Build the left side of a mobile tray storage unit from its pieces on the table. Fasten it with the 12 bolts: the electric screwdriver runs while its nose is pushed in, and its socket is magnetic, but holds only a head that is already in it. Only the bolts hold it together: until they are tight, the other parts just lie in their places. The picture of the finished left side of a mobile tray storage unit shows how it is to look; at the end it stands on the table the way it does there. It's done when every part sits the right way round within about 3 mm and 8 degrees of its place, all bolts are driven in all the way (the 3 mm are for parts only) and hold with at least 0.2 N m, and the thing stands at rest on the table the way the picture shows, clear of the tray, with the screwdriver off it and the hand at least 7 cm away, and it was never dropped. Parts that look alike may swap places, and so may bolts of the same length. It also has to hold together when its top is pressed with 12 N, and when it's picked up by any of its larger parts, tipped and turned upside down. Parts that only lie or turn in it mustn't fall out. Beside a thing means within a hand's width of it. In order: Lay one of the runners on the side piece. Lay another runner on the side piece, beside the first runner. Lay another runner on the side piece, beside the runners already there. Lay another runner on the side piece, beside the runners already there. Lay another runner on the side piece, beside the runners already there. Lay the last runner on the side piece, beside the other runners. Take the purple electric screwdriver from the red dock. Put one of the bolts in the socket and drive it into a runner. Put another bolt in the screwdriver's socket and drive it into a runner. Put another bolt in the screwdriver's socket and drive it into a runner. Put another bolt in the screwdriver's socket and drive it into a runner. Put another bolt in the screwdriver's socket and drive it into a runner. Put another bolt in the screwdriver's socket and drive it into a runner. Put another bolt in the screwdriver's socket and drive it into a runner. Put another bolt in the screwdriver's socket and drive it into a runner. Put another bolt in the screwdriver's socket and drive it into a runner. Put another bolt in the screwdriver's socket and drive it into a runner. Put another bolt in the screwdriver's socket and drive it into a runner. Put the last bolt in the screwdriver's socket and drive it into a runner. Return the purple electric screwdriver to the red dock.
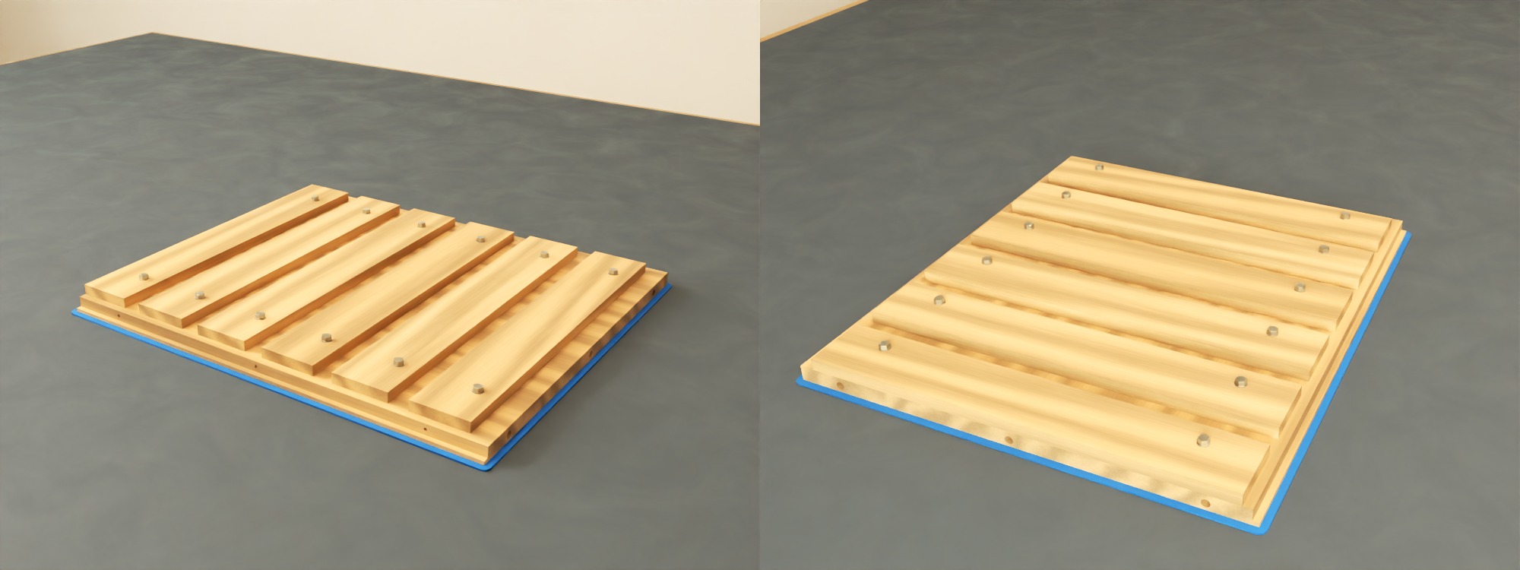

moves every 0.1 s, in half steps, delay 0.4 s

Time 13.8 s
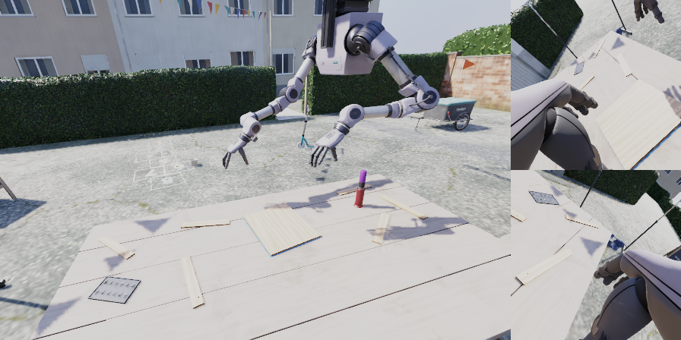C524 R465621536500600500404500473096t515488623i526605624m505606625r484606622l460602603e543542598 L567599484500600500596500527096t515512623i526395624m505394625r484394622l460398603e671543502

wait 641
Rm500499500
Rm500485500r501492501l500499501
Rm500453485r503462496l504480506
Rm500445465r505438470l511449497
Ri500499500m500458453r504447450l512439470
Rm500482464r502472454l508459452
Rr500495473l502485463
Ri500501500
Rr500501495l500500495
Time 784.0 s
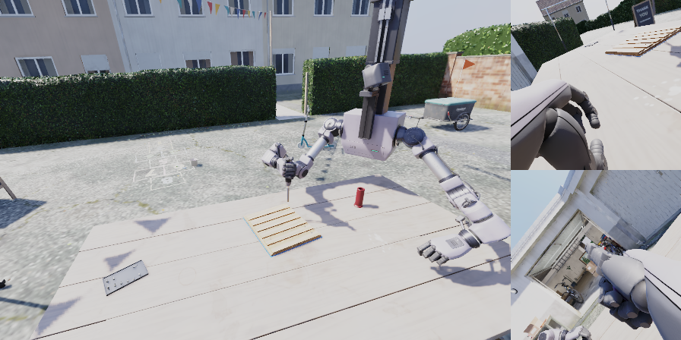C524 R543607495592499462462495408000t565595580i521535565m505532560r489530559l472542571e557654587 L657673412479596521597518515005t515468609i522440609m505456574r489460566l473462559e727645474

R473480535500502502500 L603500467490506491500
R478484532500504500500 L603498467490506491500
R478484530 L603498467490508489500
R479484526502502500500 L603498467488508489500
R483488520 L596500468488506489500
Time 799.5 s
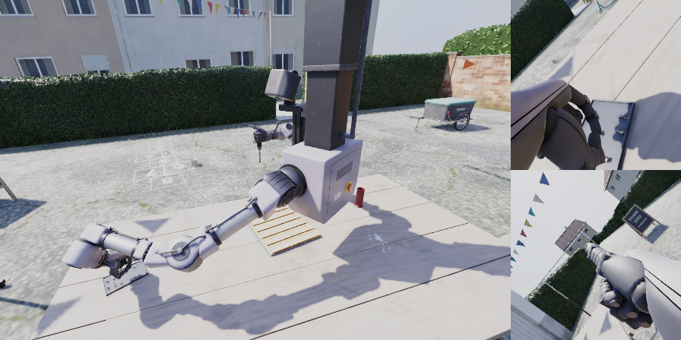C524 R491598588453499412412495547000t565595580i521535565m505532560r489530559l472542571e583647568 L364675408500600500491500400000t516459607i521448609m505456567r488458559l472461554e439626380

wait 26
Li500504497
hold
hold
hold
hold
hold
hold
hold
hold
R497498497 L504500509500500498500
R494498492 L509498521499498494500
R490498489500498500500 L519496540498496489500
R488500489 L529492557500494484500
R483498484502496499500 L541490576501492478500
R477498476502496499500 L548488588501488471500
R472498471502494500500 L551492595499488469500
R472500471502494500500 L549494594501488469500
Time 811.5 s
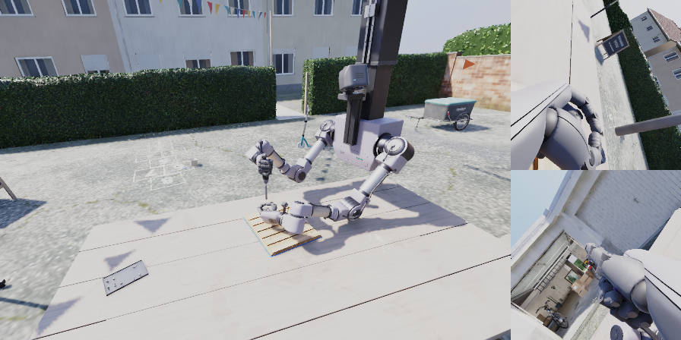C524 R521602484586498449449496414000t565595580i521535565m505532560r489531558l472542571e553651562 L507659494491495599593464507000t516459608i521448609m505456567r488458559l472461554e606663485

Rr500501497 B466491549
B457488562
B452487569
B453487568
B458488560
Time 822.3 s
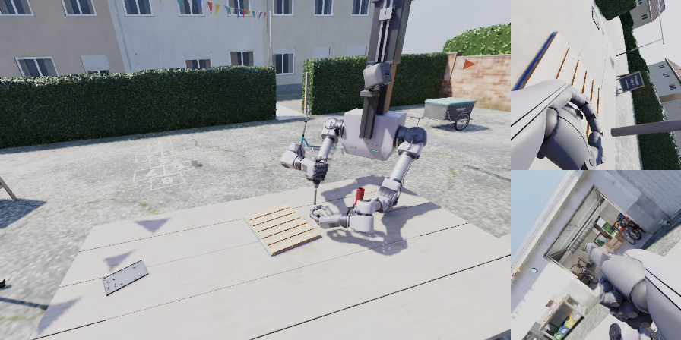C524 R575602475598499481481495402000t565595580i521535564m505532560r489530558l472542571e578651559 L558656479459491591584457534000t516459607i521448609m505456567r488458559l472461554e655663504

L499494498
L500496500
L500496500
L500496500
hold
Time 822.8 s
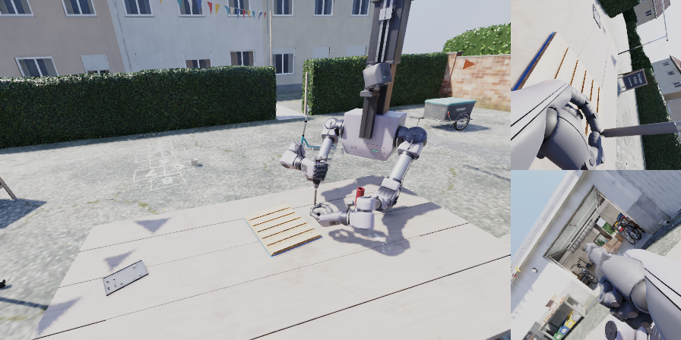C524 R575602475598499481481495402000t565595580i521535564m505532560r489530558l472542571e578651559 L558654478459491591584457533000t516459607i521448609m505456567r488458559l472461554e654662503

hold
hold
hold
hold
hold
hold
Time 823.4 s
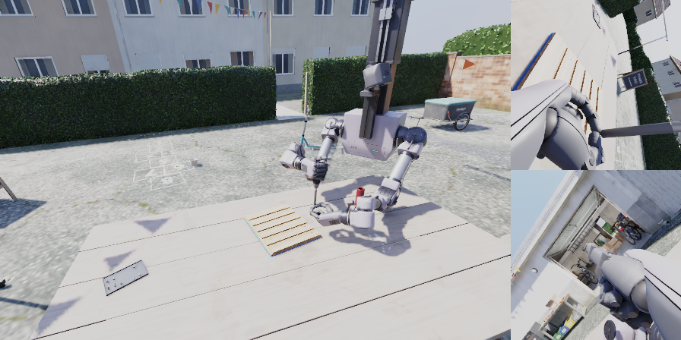C524 R575602475598499481481495402000t565595580i521535564m505532560r489530558l472542571e578651559 L558653479459491591584457533000t516459607i521448609m505456567r488458559l472461554e654662504

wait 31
L500498500
hold
Lt501498499i500503498
Lt500499500i500501500
Lt500501500i500499500
hold
Lt500502500i500499500
Li500499500
Lt500503500i500497500
Lt500505500i500494500m500500502r500501502l500501501
Lt500505500m500500505r500501504l500501503
Lt500504501m500500506r500501505l500501504
Li500499501r500501504l500501504
L503500497m500500503r500501503
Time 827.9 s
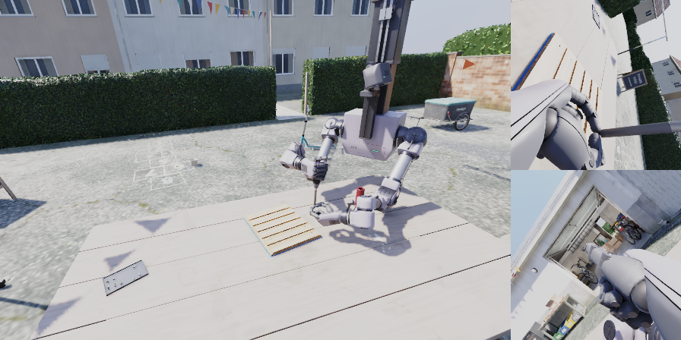C524 R575602475598499481481495402000t565595580i521535564m505532560r489530558l472542571e578651559 L558653479459491591584457533000t516462608i522445609m505456567r488458559l472461554e654662504

L506502493l500500502
L513504489r500500501l500500501
L519506488496502499500
R495506503 L525512483488508499500
R488514505500502502500 L525518481480512497500
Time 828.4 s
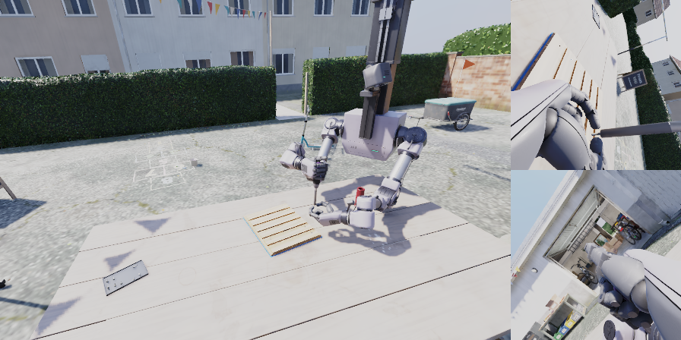C524 R575602475598499481481495402000t565595580i521535564m505532560r489530558l472542571e578651559 L559654478459491591584457534003t516466609i522440610m505456574r489460565l473462559e654662503

R477524511500504500500 L524524479468518496500
R469534517500506500500 L523530483456524493500
R460544521500506500500 L520532484450528492500
R458548521500506502500 L520536486446530493500
R458550519500506502500 L519536488444530493500
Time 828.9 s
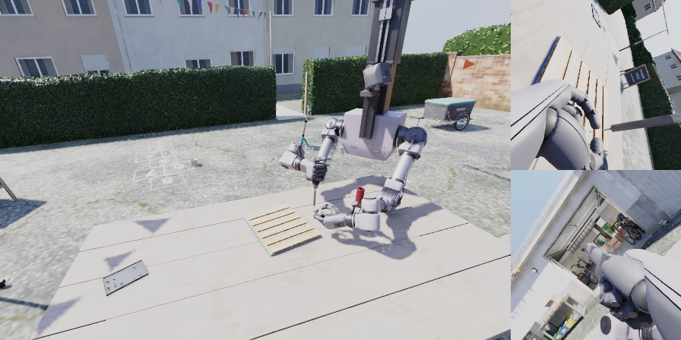C524 R573605476598498479479495402000t565595580i521535564m505532560r489530558l472542571e577653561 L565658474467505594586460533003t516466609i522440610m505456574r489460566l473462559e656660498

R461550517500506500500 L519536488444530493500
R468548515500506500500 L519536488445532491500
R477540511 L519536490445530491500
R486530505 L516532492450528492500
R493522502 L514528493458524494500
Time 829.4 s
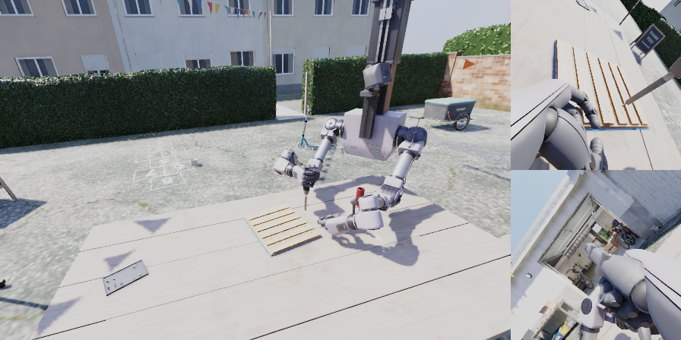C524 R563616480597498474474495403000t565595580i521535564m505532560r489530558l472542571e572658571 L571668470489546588591469527003t516466609i522440610m505456574r489460566l473462559e649653495

R498516500 L510522494468518496500
R500510500 L507514498480512497500
L504508499488506497500
hold
hold
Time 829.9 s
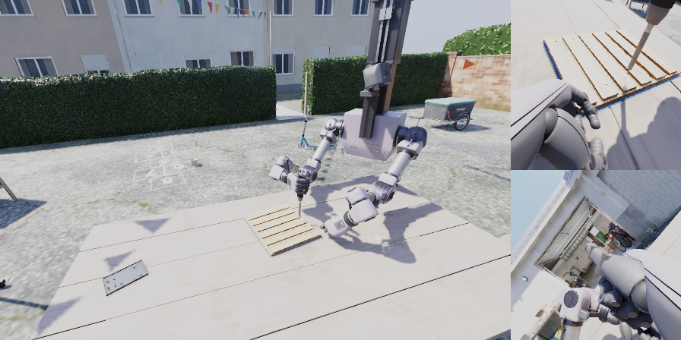C524 R559625482596498472472495404000t565595580i521535564m505532559r489530558l472542571e572659575 L576678466512580559595473517003t516466609i522440610m505456574r489460566l473462559e644652501

hold
hold
hold
hold
hold
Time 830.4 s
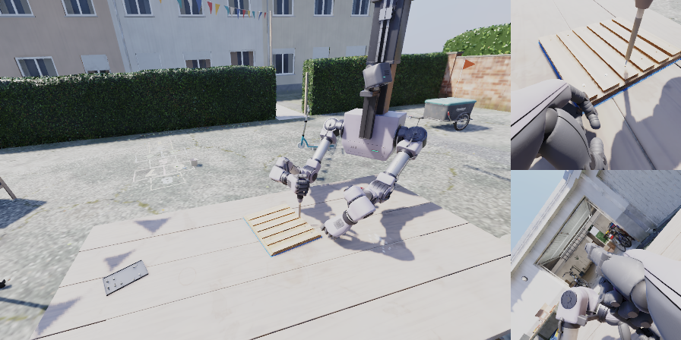C524 R559625482596498472472495404000t565595580i521535564m505532559r489530558l472542571e572660575 L577679466514583554595473516003t516466609i522440610m505456574r489460566l473462559e643652502

hold
L500500500
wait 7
R498502500
R496508501
R495508503
R498506501
R500504500
R500504500
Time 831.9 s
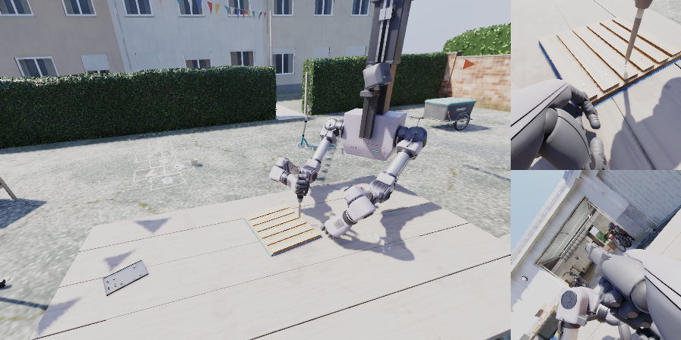C524 R559626482596498472472495404000t565595580i521535564m505532559r489530558l472542571e572660575 L577679466514583554595473516003t516466609i522440610m505456574r489460566l473462559e643652502

R500502500
R498502500
R498502500
R500502500
R500502500
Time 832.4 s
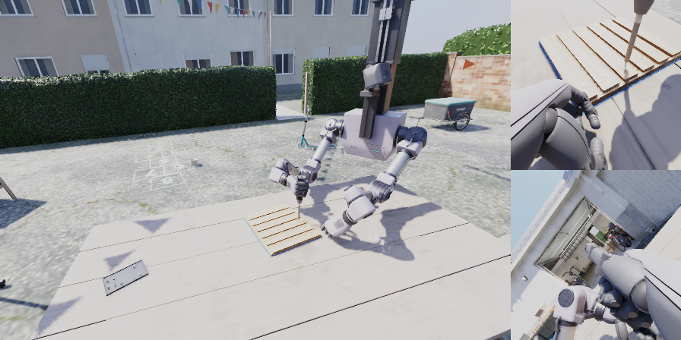C524 R558628483596498472472495404000t565595580i521535564m505532559r489530558l472542571e572660576 L577679466514583554595473516003t516466609i522440610m505456574r489460566l473462559e643652502

hold
hold
hold
hold
hold
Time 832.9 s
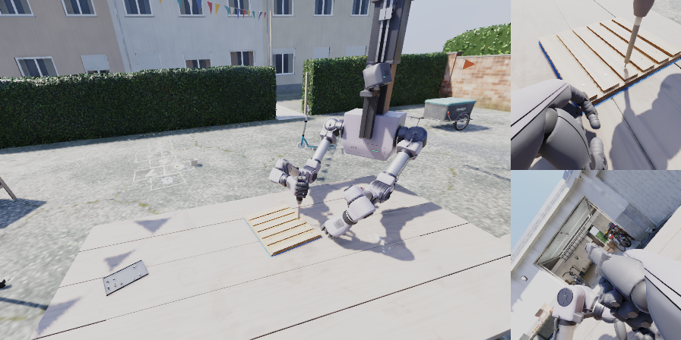C524 R558628483596498472472495404000t565595580i521535564m505532559r489530558l472542571e572660576 L577679466514583554595473516003t516466609i522440610m505456574r489460566l473462559e643652502

R500502500
R500508500
R500512500
R500510500
R498512500
R500512500
R500510500
hold
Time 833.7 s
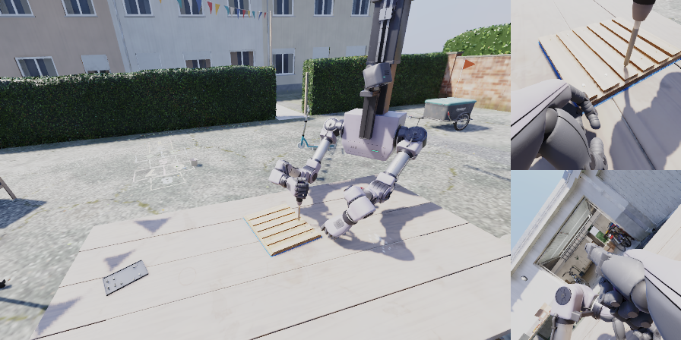C524 R558630483596498472472495404000t565595580i521535564m505532560r489530558l472542571e572661576 L577679466514583554595473516003t516466609i522440610m505456574r489460566l473462559e643652502

hold
R500508502
R500510502
hold
hold
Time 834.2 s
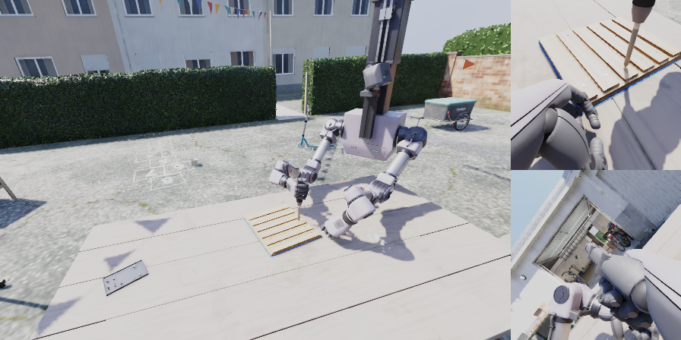C524 R558631483596499472472495404000t565595580i521535564m505532560r489530558l472542571e572661576 L577679466514583554595473516003t516466609i522440610m505456574r489460566l473462559e643652502

hold
hold
R498510500
hold
hold
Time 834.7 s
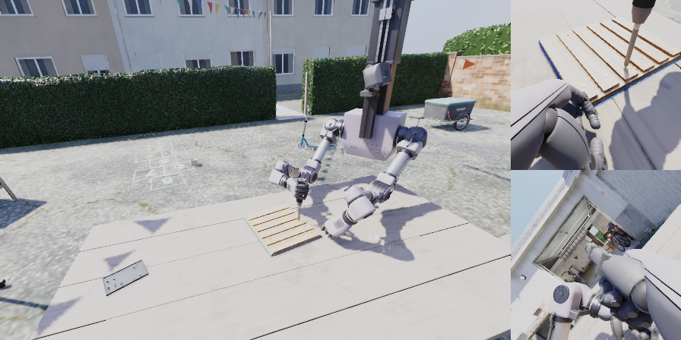C524 R558631483596499472472495404000t565595580i521535564m505532560r489530558l472542571e572661576 L577679466514583554595473516003t516466609i522440610m505456574r489460566l473462559e643652502

R500508502
R500510502
hold
hold
hold
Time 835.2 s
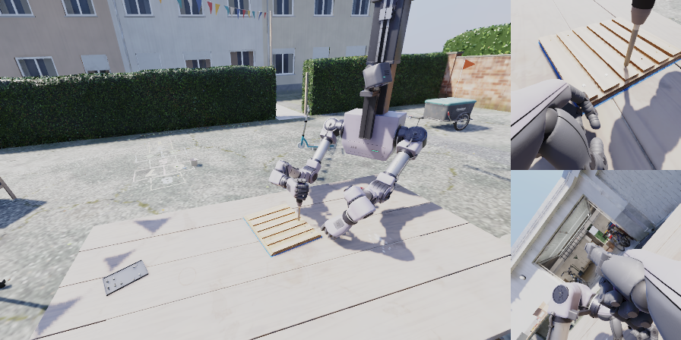C524 R558631482596499472472495404000t565595580i521535564m505532560r489530558l472542571e572661576 L577679466514583554595473516003t516466609i522440610m505456574r489460566l473462559e643652502

hold
hold
R500510502
hold
hold
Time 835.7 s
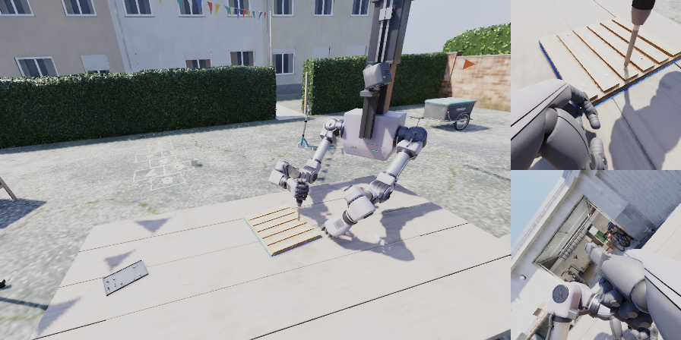C524 R558631482596499472472495404000t565595580i521535564m505532560r489530558l472542571e572661576 L577679466514583554595473516003t516466609i522440610m505456574r489460566l473462559e643652502

hold
R498510501
hold
hold
hold
